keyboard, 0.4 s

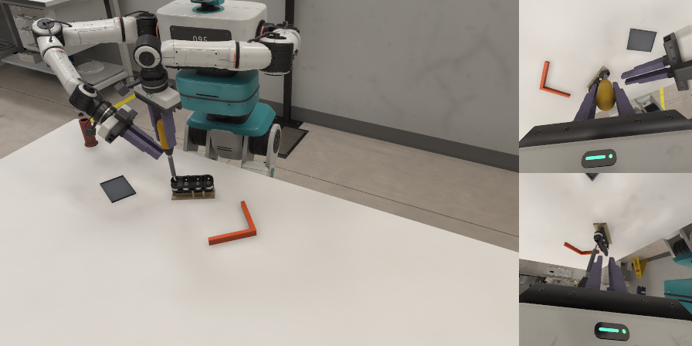R -314 663 1024, 77 61 -19, 24 0 97, 15. L -265 577 958, -2 99 14, -76 -10 65, 36. Base. Camera 799, -1 59 81, 100 2 0

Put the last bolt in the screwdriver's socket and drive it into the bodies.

L> f10 w1 x36
